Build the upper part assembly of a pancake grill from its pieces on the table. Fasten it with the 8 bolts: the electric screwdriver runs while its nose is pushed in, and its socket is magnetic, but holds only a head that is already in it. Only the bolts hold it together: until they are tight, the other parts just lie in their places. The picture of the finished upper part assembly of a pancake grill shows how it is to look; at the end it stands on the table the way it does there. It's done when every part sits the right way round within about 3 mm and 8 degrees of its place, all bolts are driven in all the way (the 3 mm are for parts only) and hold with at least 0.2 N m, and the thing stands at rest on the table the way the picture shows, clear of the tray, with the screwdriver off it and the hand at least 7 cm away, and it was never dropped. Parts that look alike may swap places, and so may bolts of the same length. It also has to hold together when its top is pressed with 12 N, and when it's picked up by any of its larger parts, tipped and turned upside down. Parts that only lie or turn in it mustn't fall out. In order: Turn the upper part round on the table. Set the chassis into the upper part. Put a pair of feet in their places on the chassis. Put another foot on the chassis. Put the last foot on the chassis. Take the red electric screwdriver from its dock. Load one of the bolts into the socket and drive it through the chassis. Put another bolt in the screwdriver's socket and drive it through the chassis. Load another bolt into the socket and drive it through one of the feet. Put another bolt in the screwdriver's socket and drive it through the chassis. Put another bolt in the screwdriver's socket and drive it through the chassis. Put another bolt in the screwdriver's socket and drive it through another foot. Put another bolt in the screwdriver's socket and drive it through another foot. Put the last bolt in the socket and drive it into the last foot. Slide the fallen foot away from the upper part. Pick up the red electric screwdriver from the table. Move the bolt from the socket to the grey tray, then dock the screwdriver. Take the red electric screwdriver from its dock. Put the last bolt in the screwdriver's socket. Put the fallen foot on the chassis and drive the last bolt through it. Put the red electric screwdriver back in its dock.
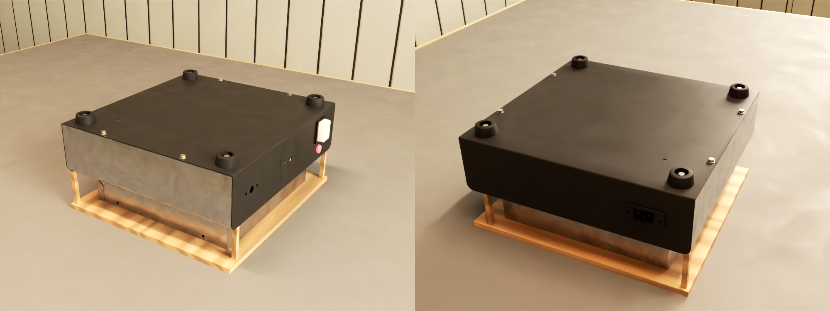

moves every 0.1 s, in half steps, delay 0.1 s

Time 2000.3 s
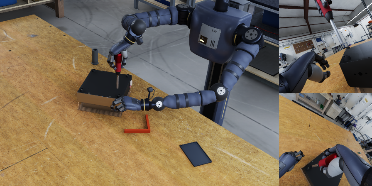C533 R487716632505600502403505477022t515528625i523564625m506565625r490543556l478542551e498691714 L486765611425565509565572524009t515465624i523441625m506441625r490460566l479461559e615738621

hold
Rt501522492
hold
hold
hold
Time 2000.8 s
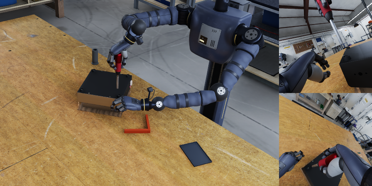C533 R487716632505600502403505477022t516528624i523564625m506565625r490543556l478542551e498691714 L486765611425565509565572524009t515465624i523441625m506441625r490460566l479461559e615738621

Rm500491497
hold
hold
hold
hold
hold
hold
hold
Rm500491496
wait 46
R501498504500498500500 L502498499
R496498513500496500500 L507496496
R492498529500492500500e488498536 L517492490
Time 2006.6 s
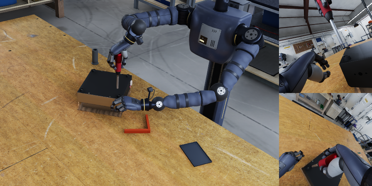C533 R487716633505600502403505476022t516528624i523564624m507565625r490543556l478542551e498691714 L486765611425565509565572524009t515465624i523441625m506441625r490460566l479461559e615738621

R485498548500486500500 L527486485e529500477
R480500565498480499500 L538482475
R475502582501476498500e479508600 L546478469
R473500590500472500500 L552472462
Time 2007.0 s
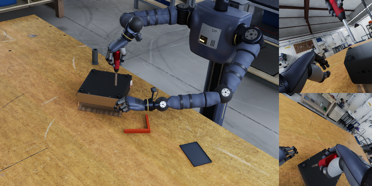C533 R484717642504600502406505467022t516528624i523564624m507565625r490543556l478542551e494692726 L491763607425565509565572525009t515465624i523441625m506441625r490460566l479461559e621739617

R473500592500472500500 L558470462
R473500592501472498500 L566466462
R473502590501472498500 L573464460
R473502590500472500500i498490497 L576460457
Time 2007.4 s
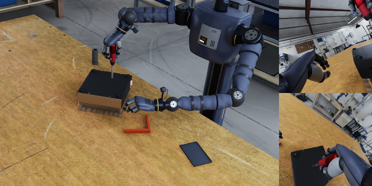C533 R478717661504600503415505448022t516528624i523564624m507565625r490543556l478541551e492693750 L503756599425565509565572524009t515465624i523441625m506441625r490460566l479461559e634736607

R471502592500472500500e524486610 L578458457
R470500593498472499500 L576458459
R470498593498472499500t502522493 L564464464
R471500592500472500500 L550470470
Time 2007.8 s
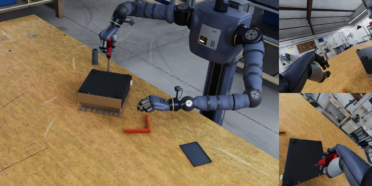C533 R471718681504600504428505431022t516528624i523564625m507565625r490543556l478542551e497691773 L520748590425565508565572525009t515465624i523441625m506441625r490460566l479461559e651728598

R471504590501472498500 L532480480
R471506590501472498500 L520486489
R470506593500472500500 L509494496
R472506594500474500500t501522493
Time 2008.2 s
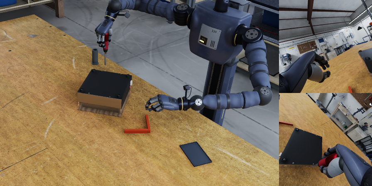C533 R465719700504600505444506417022t516528624i523564625m507565625r490543556l478541551e506687791 L528743586425565509565572525009t515465624i523441625m506441625r490460566l479461559e658722594

R473506592500474500500
R473508590500472500500
R476508589500472500500
R476508589500472500500
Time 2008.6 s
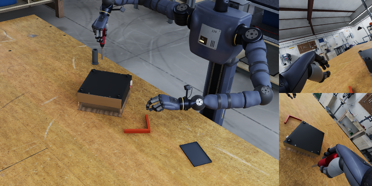C533 R459721720503600505461506408022t515528624i523564625m507565625r490543556l478542551e515683801 L528743585425565509565572525009t515465624i523441625m506441625r490460566l479461559e659722594

R473508590500470500500
R469508591500470500500
R466510592502472501500
R466508592502472501500
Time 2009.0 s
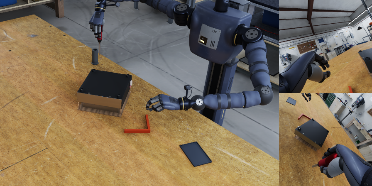C533 R453723740502600505482505402022t515528624i523564625m507565625r490543556l478542551e518681805 L528743585425565509565572524009t515465624i523441625m506441625r490460566l479461559e659722594

R470508593500472500500
R474508588500472500500
R477508577502476501500
R481506561502480501500
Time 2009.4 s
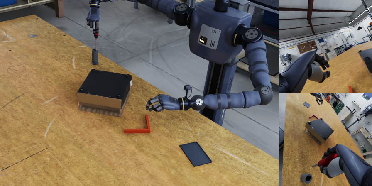C533 R446726760501600505502505400022t515528624i523564625m507565625r490543556l478541551e516682803 L528743585425565509565572524009t515465624i523441625m506441625r490460566l479461559e659722594

R486502542502486501500
R493500525502492501500
hold
hold
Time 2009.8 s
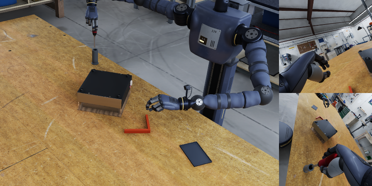C533 R443727769501600505513505401022t515528624i523564625m507565625r490543556l478541551e513684799 L528743585425565509565572524009t515465624i523441625m506441625r490460566l479461559e659722594

hold
Rm499490496
hold
Ri499490497
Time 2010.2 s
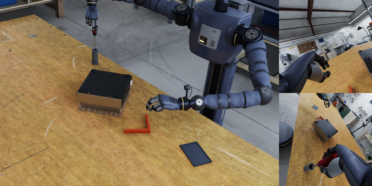C533 R443727770501600506513506401022t515528624i523564625m507565625r490543556l478542551e512684799 L528743585425565509565572524009t515465624i523441625m506441625r490460566l479461559e659722594

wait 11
Rt501522493
R500502500
R500506500
R502516499
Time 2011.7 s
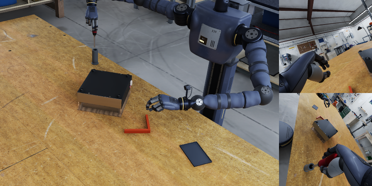C533 R443727770501600506513506401022t515528624i523564625m506565625r490543556l478542551e512684799 L528743585425565509565572524009t515465624i523441625m506441625r490460566l479461559e659722594

R502528499
R504538501
R502546501
R502552499
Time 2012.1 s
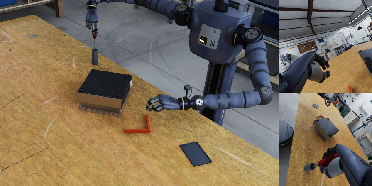C533 R443733770501600506513506401022t515528624i523564625m506565625r490543556l478542551e513684800 L528743585425565509565572524009t515465624i523441625m506441625r490460566l479461559e659722594

R502554499
R502550499
R502544501
R500532500
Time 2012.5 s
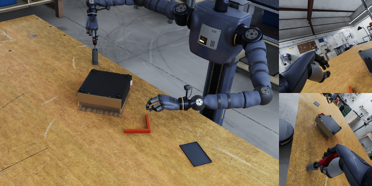C533 R443745770501600506513506401022t515528624i523564625m506565625r490543556l478542551e513685799 L528743585425565509565572524009t515465624i523441625m506441625r490460566l479461559e659722594

R500520500
R501508498
hold
R502498501
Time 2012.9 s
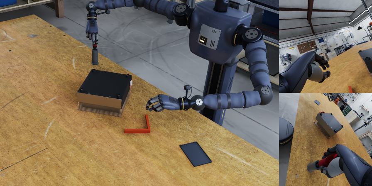C533 R443751770501600506513506401022t515528624i523564625m506565625r490543556l478542551e512686799 L528743585425565509565572524009t515465624i523441625m506441625r490460566l479461559e659722594

R502498501
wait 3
R502500501
R502502501
R501504498
R501506498
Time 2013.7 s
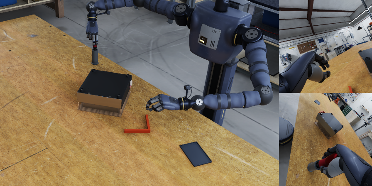C533 R443751770501600506513506401022t515528624i523564625m506565625r490543556l478542551e512686799 L528743585425565509565572524009t515465624i523441625m506441625r490460566l479461559e659722594

R501508498
R500508500
R500510500
R500510500
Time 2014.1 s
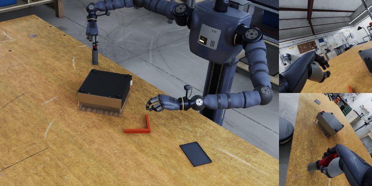C533 R443753769501600506513506401022t515528624i523564625m506565625r490543556l478542551e511687798 L528743585425565509565572524009t515465624i523441625m506441625r490460566l479461559e659722594

R500508500
R500508500
R501508498t500522493
R501508498
